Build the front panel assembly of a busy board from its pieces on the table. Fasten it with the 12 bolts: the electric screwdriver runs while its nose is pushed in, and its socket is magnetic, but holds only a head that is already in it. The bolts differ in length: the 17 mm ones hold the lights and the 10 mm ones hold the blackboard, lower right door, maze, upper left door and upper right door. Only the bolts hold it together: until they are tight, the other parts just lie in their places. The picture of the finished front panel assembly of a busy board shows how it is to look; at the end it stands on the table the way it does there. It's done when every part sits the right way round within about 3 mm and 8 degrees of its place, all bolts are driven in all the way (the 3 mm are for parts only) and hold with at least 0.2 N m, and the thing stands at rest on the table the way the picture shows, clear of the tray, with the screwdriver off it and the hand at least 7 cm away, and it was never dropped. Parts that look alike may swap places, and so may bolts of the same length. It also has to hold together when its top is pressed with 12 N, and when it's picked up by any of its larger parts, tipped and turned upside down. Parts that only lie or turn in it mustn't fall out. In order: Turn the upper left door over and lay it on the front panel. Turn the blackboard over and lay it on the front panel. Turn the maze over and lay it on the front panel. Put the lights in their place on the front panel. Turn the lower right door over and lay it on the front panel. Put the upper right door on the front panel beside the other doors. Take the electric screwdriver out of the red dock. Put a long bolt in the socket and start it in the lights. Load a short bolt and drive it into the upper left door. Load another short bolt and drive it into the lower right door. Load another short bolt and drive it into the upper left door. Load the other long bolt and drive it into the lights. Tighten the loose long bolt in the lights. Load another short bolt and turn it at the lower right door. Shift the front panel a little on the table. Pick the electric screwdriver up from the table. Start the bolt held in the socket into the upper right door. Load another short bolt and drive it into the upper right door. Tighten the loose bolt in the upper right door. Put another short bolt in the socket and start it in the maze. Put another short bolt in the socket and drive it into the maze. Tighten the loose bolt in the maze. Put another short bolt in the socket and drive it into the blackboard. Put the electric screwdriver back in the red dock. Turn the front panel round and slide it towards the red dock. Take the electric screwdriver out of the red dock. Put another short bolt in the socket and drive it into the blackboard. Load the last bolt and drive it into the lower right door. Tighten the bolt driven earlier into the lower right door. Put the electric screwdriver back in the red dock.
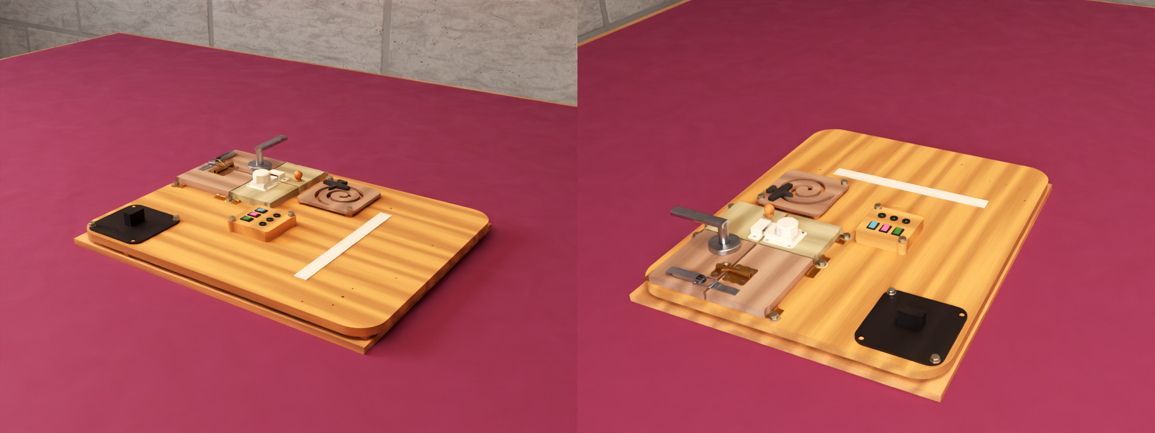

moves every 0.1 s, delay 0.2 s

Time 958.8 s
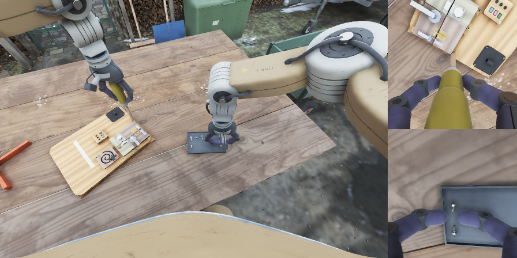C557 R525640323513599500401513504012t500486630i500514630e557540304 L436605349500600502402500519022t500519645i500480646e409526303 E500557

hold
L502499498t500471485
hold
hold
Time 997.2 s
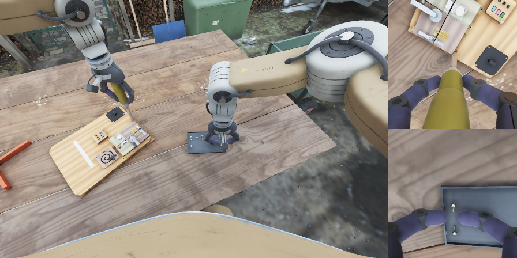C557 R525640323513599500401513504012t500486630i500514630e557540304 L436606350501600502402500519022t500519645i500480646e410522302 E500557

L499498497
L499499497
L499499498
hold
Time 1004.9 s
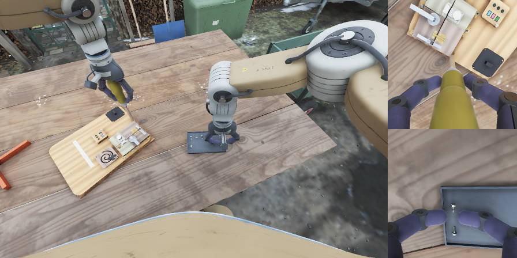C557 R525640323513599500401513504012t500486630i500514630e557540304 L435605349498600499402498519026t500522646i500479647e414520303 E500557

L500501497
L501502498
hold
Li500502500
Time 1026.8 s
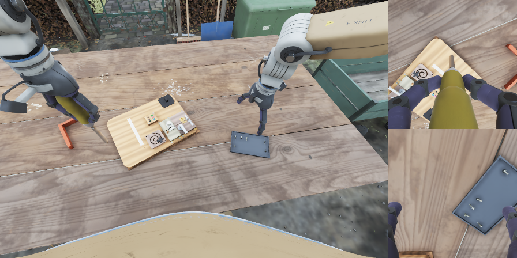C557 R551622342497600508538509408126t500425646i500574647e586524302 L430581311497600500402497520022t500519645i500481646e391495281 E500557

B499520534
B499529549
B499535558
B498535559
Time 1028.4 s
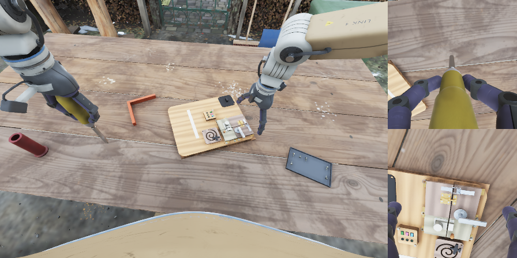C557 R550622342497600508538509408126t500425646i500574647e585524302 L430581311497600500402497520022t500519645i500481646e390495280 E500557

hold
hold
hold
hold
hold
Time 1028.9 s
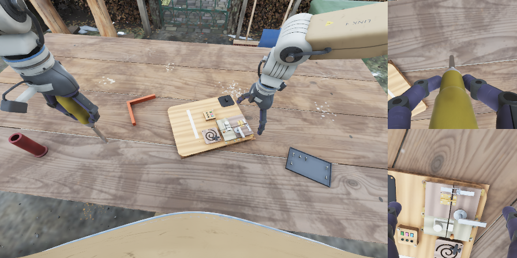C557 R550622342497600508538509408126t500425646i500574647e585524302 L430581311497600500402497520022t500519645i500481646e390495280 E500557

hold
hold
hold
hold
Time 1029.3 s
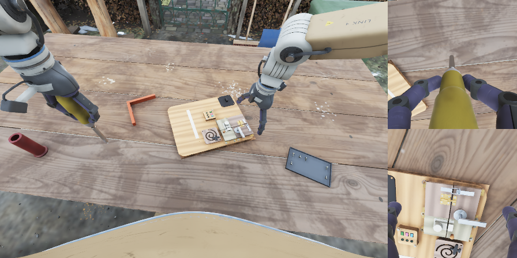C557 R550622342497600508538509408126t500425646i500574647e585524302 L430581311497600500402497520022t500519645i500481646e390495280 E500557

hold
hold
hold
hold
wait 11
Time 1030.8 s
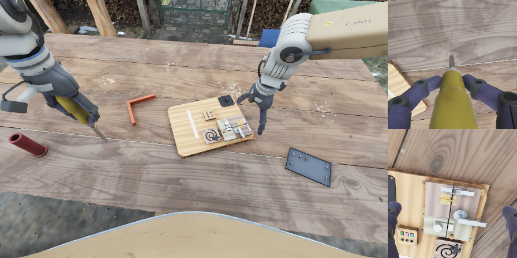C557 R550622342497600508538509408126t500425646i500574647e585524302 L430581311497600500402497520022t500519645i500481646e390495280 E500557

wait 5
R501502499
R501506498
R501511498
R501515498500499500500
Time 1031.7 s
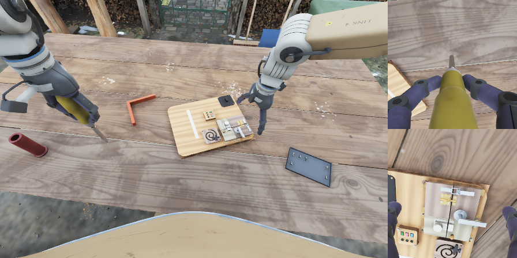C557 R550623342497600508538509408126t500425646i500574647e585524302 L430581311497600500402497520022t500519645i500481646e390495280 E500557

R501517498
R501515499500499501500
R501511499
R501505499
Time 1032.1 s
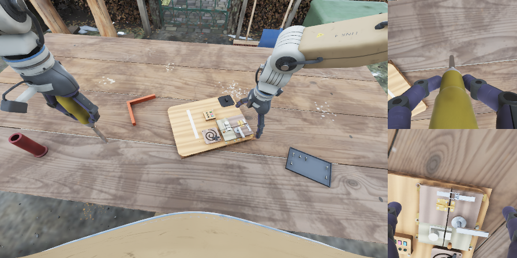C557 R550629342497600508538508408126t500425646i500574647e584528303 L430581311497600500402497520022t500519645i500481646e390495280 E500557

R500502498
hold
hold
hold
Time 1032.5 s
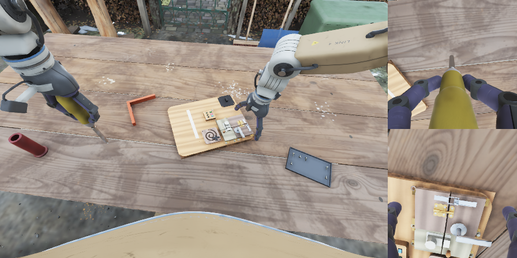C557 R550633342496600507539508408126t500425646i500574647e584531303 L430581311497600500402497520022t500519645i500481646e389495280 E500557

hold
hold
hold
hold
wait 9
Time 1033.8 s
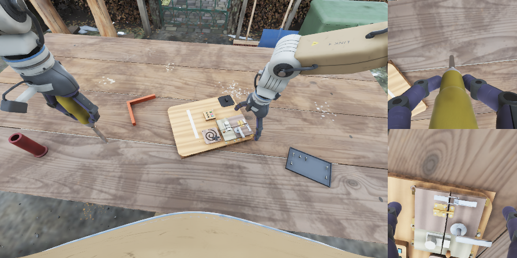C557 R550633342496600507539509408126t500425646i500574647e584531303 L430581311497600500402497520022t500519645i500481646e390495280 E500557

hold
hold
hold
hold
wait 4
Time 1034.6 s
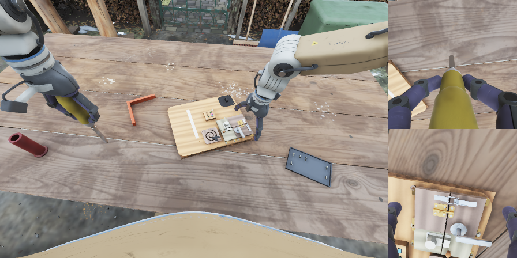C557 R550633342496600507539509408126t500425646i500574647e584531303 L430581311497600500402497520022t500519645i500481646e390495280 E500557

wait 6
R500500499
R500502499
R501504498
R501504498
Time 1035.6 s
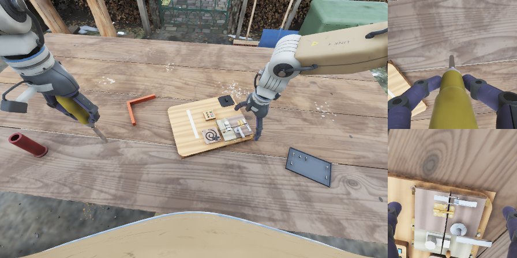C557 R550633342496600507539509408126t500425646i500574647e584531303 L430581311497600500402497520022t500519645i500481646e390495280 E500557

R501504499
R500504499
R500503499
R501503499
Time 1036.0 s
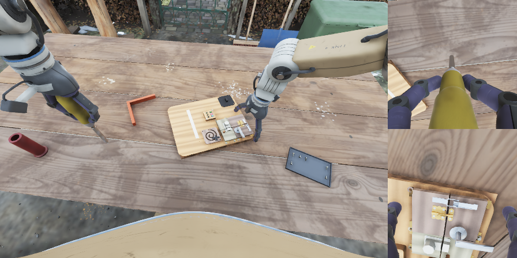C557 R550635342496600507539509408126t500425646i500574647e583533303 L430581311497600500402497520022t500519645i500481646e390495280 E500557

R501503498
R501502498
hold
hold
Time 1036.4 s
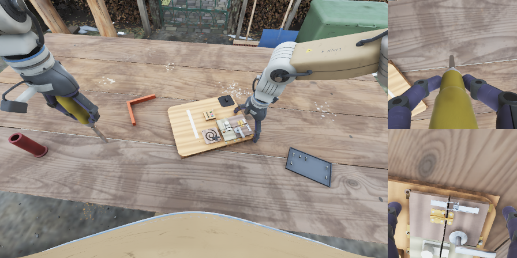C557 R550637342496600507539509408126t500425646i500574647e583534303 L430581311497600500402497520022t500519645i500481646e390495280 E500557

R500499499
hold
hold
hold
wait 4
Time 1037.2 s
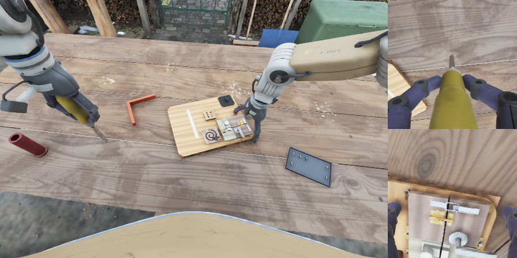C557 R550638342496600507539509408126t500425646i500574647e583535303 L430581311497600500402497520022t500519645i500481646e390495280 E500557

hold
hold
hold
hold
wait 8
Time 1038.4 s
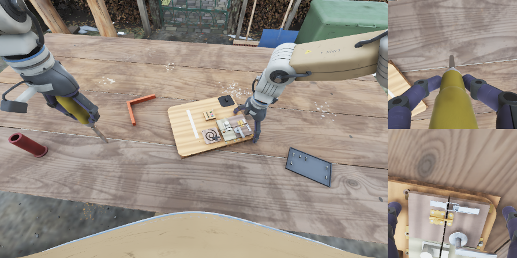C557 R550638342496600507539509408126t500425646i500574647e583534303 L430581311497600500402497520022t500519645i500481646e390495280 E500557

hold
hold
hold
hold
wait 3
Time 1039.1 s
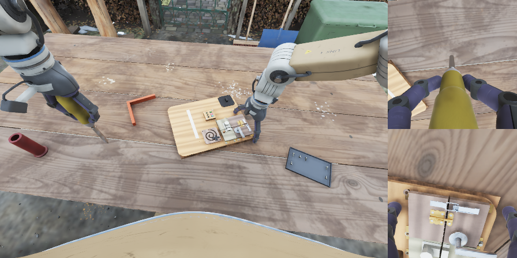C557 R550638342496600507539509408126t500425646i500574647e583534303 L430581311497600500402497520022t500519645i500481646e390495280 E500557

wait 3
Rt500502500i500499500
Rt500505502i500493503
R501499499t500508503i500487504
Rt500508503i500487504
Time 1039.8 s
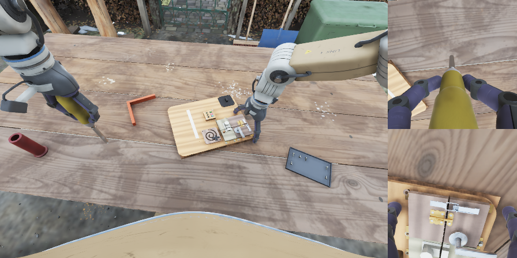C557 R550638342496600507539509408126t500426646i500574647e583534303 L430581311497600500402497520022t500519645i500481646e390495280 E500557

hold
Ri500494501
Rt500502500
hold
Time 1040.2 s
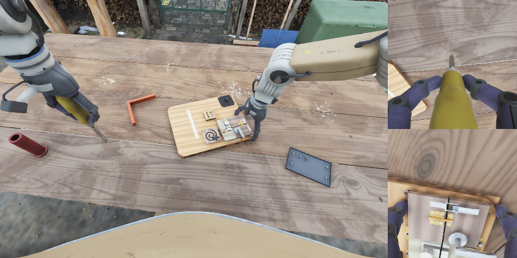C557 R550638342496600507539508408114t500433649i500564650e583535303 L430581311497600500402497520022t500519645i500481646e390495280 E500557

Rt500503500i500493501
Rt500504500
Ri500492501
Rt500504500i500491501
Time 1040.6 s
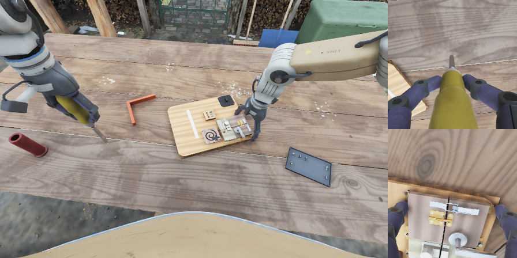C557 R550638342496600508539509408112t500435649i500564650e583535303 L430581311497600500402497520022t500519645i500481646e390495280 E500557

Rt500504500
Rt500505500i500490500
hold
Rt500506501i500489501
hold
Rt500506501i500488502
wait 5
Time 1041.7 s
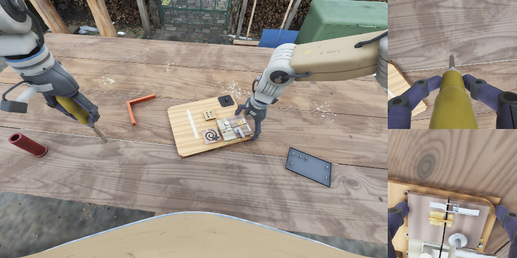C557 R550638342496600508539509408110t500436647i500563648e583535303 L430581311497600500402497520022t500519645i500481646e389495280 E500557

hold
hold
hold
hold
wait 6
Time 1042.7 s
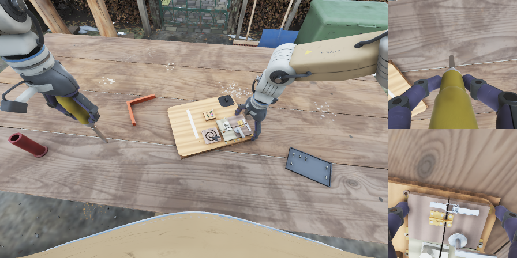C557 R550638342496600508539509408110t500436647i500563648e583535303 L430581311497600500402497520022t500519645i500481646e389495280 E500557

hold
hold
hold
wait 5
Rt500511501i500480502
